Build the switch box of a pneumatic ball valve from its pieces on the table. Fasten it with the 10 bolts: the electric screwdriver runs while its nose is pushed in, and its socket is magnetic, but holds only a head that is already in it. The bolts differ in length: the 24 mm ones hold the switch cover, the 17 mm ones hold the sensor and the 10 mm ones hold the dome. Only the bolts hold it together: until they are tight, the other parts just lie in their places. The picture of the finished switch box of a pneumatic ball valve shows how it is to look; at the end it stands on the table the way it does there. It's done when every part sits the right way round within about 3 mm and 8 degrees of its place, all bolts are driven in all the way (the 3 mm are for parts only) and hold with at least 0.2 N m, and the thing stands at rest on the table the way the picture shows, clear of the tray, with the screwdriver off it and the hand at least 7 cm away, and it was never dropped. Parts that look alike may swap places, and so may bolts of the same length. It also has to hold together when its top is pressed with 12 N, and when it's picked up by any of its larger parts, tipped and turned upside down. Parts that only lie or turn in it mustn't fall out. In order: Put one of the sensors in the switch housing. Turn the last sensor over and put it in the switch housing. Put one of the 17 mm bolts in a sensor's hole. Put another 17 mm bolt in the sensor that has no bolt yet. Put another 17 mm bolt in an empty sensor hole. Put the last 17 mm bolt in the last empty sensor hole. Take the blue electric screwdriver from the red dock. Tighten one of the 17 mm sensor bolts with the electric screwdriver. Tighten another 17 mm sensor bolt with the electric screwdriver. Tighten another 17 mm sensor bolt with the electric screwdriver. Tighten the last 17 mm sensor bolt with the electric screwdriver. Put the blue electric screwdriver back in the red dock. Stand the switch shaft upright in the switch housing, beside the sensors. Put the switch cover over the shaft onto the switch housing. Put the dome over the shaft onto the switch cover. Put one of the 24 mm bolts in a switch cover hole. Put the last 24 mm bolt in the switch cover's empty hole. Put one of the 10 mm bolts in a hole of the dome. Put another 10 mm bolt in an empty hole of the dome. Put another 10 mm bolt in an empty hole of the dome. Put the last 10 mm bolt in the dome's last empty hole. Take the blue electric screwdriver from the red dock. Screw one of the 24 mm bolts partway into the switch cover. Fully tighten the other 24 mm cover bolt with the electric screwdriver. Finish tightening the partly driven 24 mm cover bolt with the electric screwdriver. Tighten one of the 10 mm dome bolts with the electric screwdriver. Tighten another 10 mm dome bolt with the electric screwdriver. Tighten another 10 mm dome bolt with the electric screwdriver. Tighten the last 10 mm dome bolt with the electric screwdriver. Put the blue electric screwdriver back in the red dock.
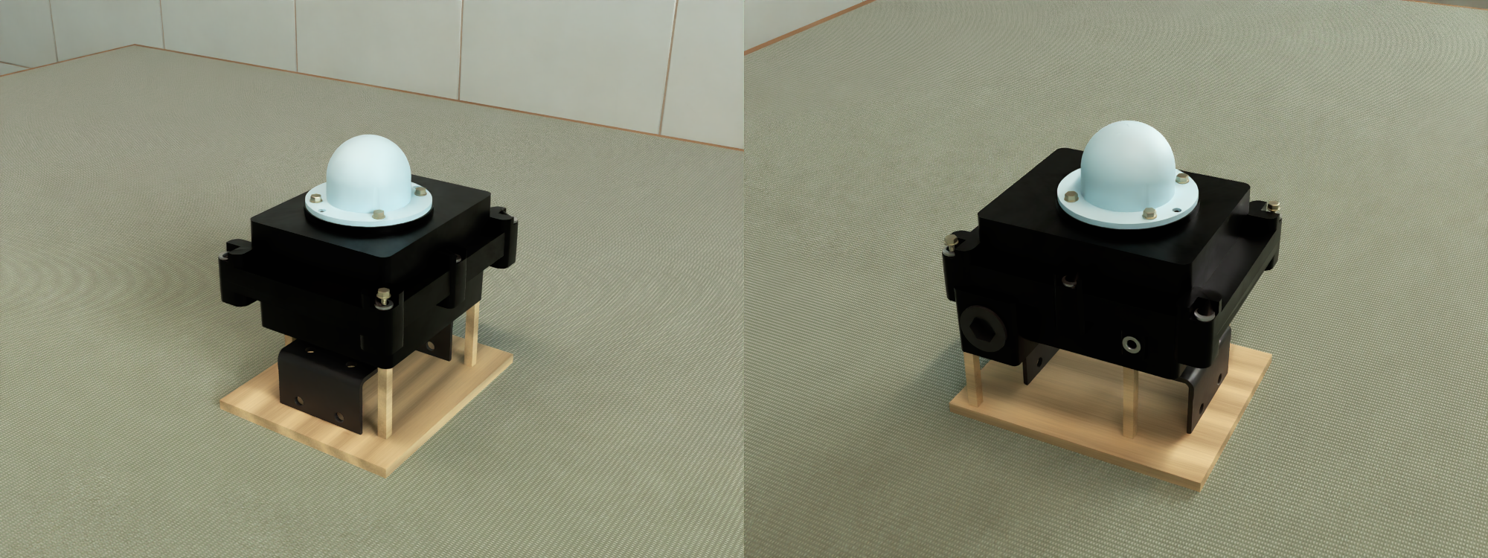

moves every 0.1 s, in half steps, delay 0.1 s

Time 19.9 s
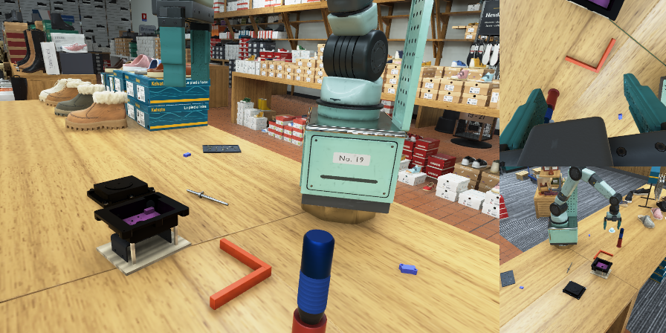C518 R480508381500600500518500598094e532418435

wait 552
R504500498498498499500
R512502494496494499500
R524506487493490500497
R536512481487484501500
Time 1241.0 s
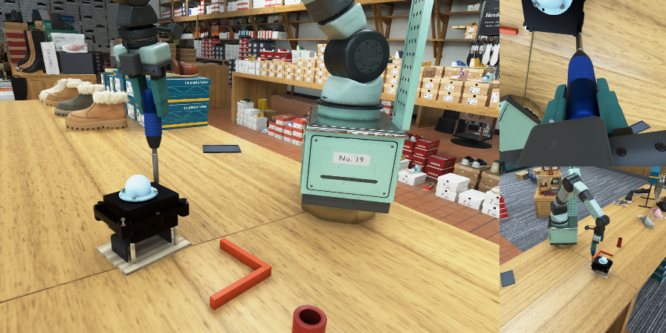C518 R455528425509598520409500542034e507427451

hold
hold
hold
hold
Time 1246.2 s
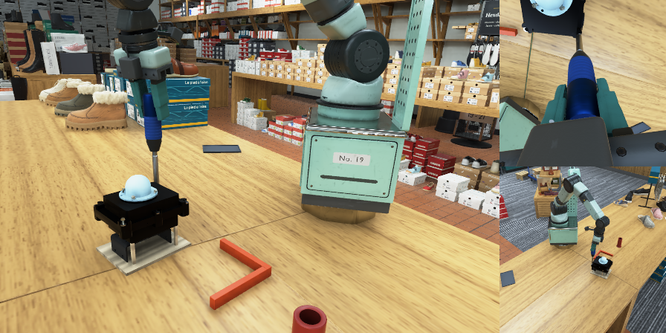C518 R455530425509598520409500542034e507428450

hold
hold
hold
hold
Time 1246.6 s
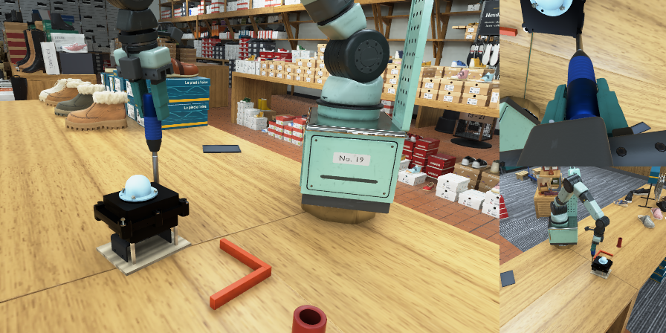C518 R455530425509598520409500542034e507428450

R500508500
hold
hold
hold
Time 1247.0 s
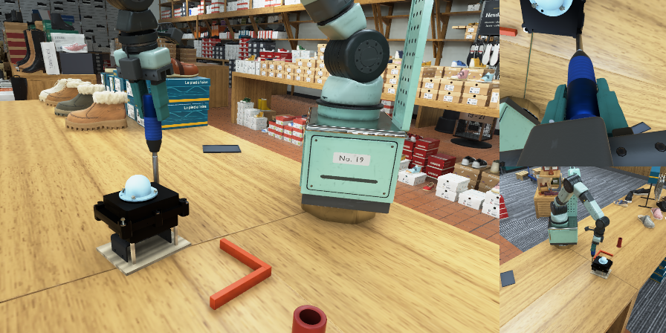C518 R455530425509598520409500542034e506428450

hold
R500508500
hold
hold
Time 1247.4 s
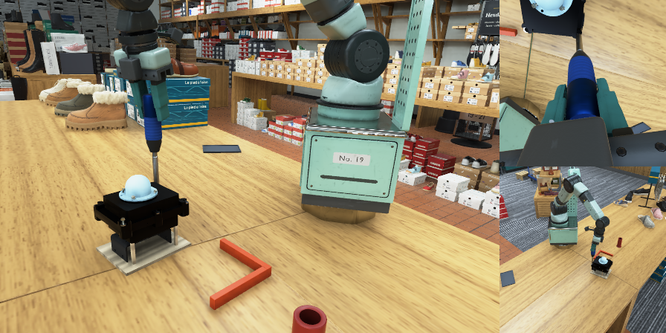C518 R455531425509598520409500542034e506428450

hold
hold
hold
hold
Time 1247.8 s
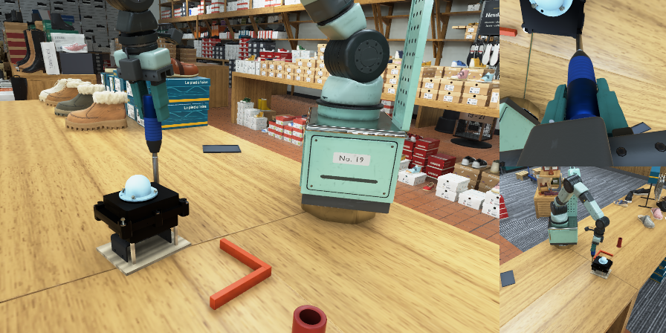C518 R455531425509598520409500542034e506428450

hold
hold
hold
hold
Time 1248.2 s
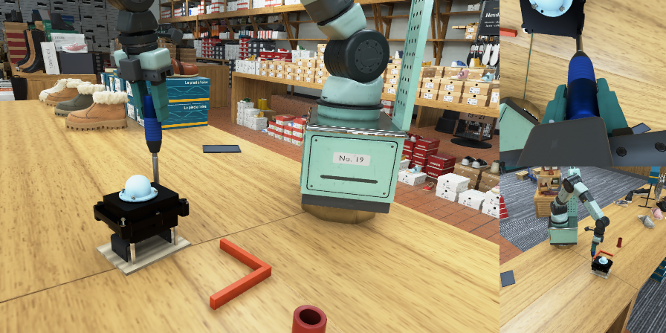C518 R454531425509598519409500542034e506428450

hold
hold
hold
R502502501
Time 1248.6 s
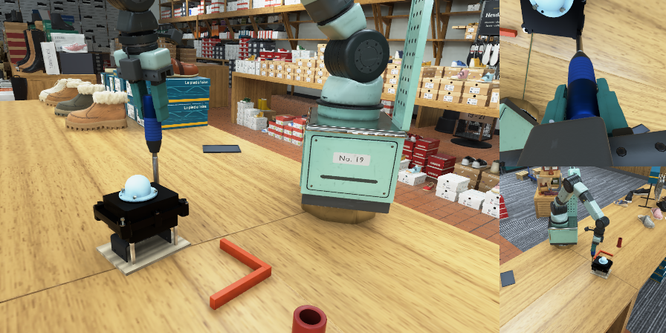C518 R454531425509598519409500541034e507428450

R502498501
R500498503
R500500503
hold
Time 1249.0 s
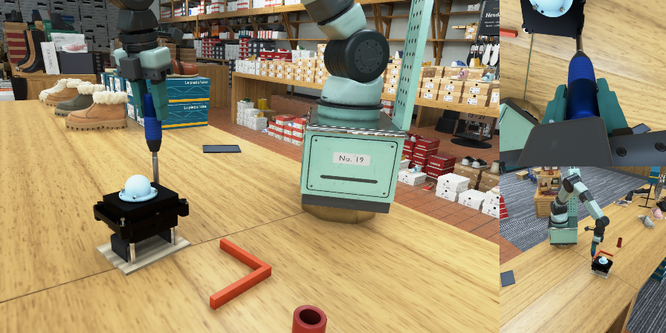C518 R454530425509598519409500542034e507428451

R502500501
hold
hold
hold
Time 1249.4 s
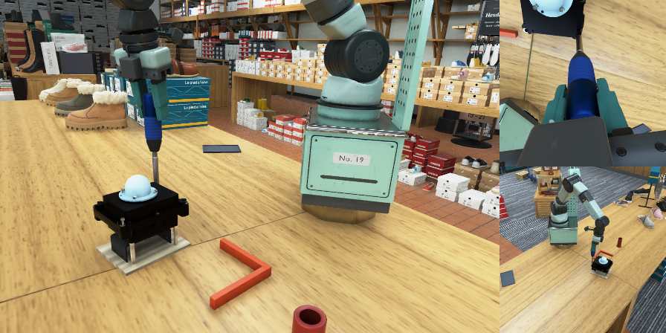C518 R454530425509598519409500542034e507428451

hold
hold
hold
hold
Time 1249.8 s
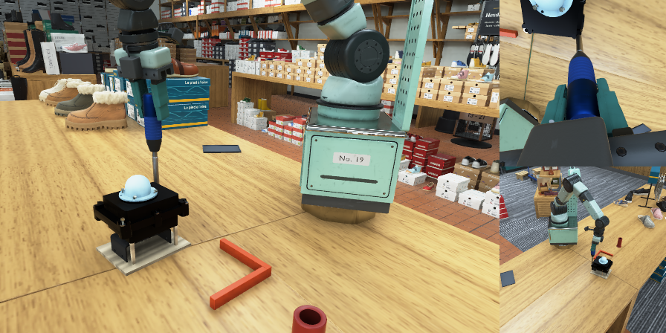C518 R454530425508598519409500542034e507428451

hold
hold
hold
hold
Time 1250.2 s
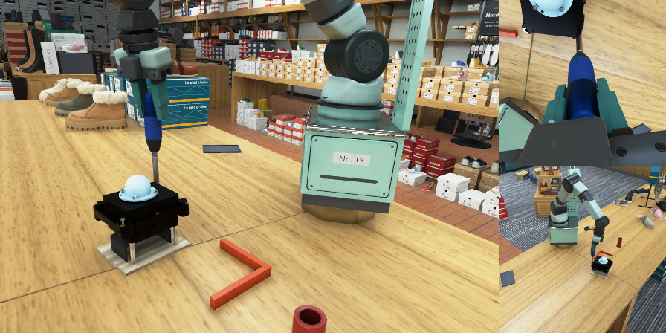C518 R454530425508598519409500542034e507428451

hold
hold
hold
hold
hold
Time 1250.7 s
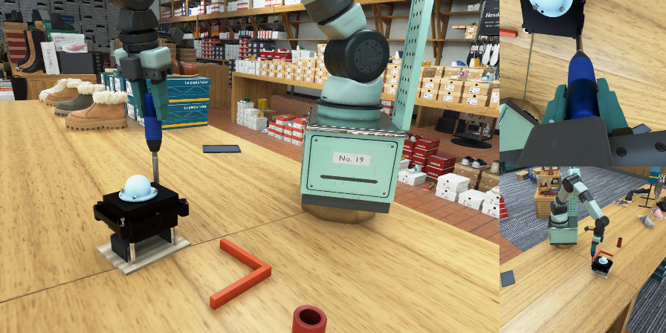C518 R454530425508598519409500542034e507428451

hold
hold
hold
hold
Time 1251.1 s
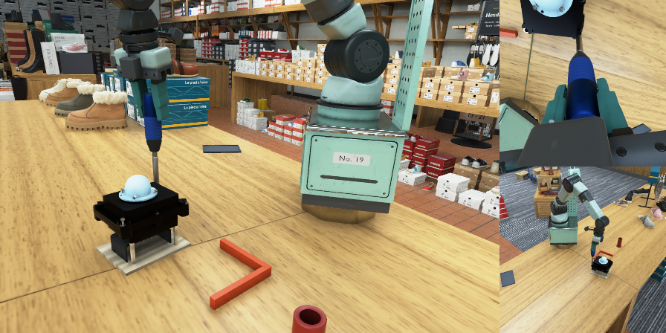C518 R454530425508598519409500542034e507428451

hold
hold
hold
hold
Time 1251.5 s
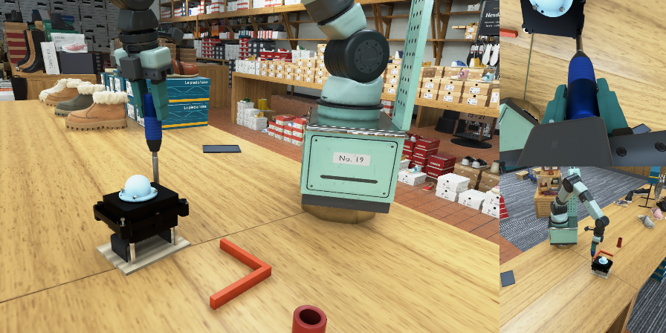C518 R454530425509598519409500542034e507428451

hold
hold
hold
hold
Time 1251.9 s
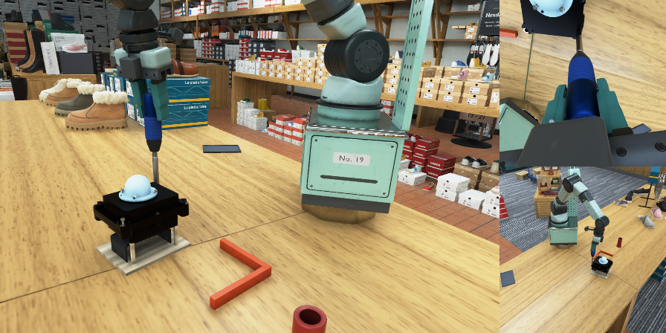C518 R454530425509598519409500542034e507428451

hold
hold
hold
hold
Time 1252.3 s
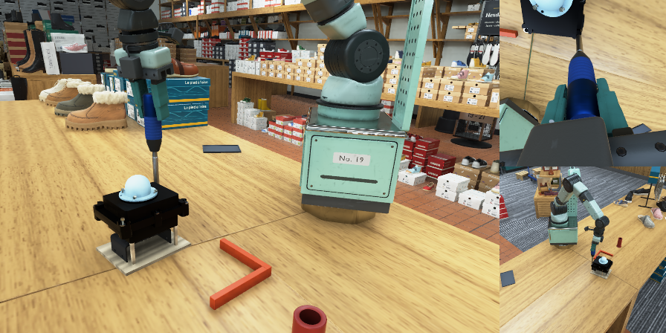C518 R454530425509598519409500542034e507428451

R500498500
hold
R502494501
R500490503
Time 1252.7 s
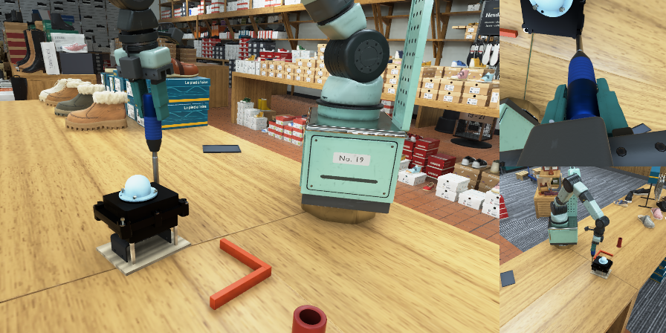C518 R454530425509598519409500542034e507428451

R500486503
R500484500
R500478497
R501472496
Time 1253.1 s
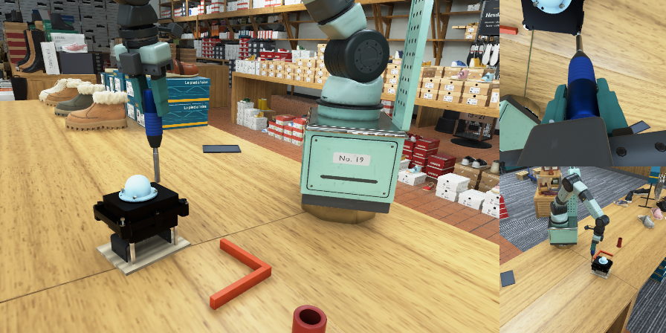C518 R455528425509598520409500542034e508427451

R507470490
R514472483
R522478472
R529486459
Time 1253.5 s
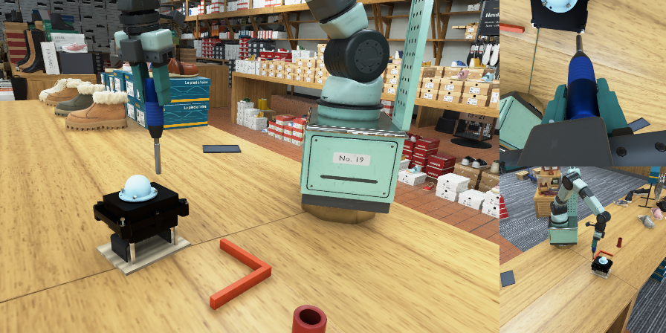C518 R456523423509598519409500542034e510425451

R530494448
R527498438
R518498434
R510498431
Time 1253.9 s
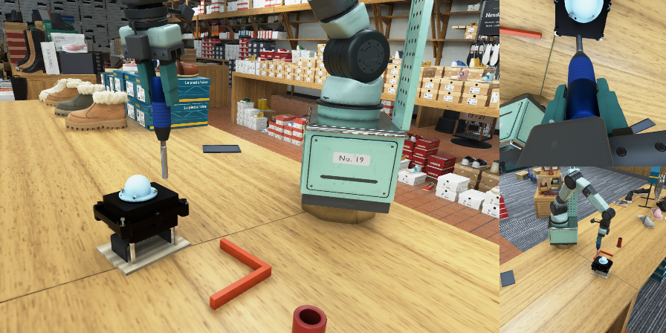C518 R463521411509598520409500542034e513424447

R499498428
R490498431
R480498434
R474500440
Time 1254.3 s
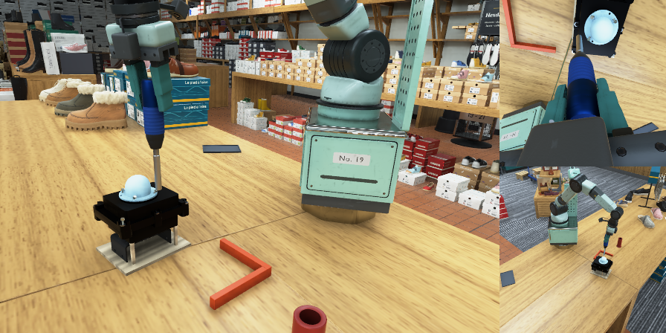C518 R462521396509598520409500542034e510429439

R467500447
R464500455
R464502465
R467504474
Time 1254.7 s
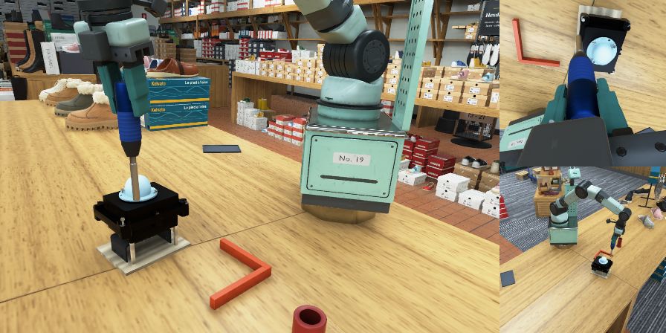C518 R456521386509598520409500542034e504438431

R472510480
R482516487
R490518493
R495518497
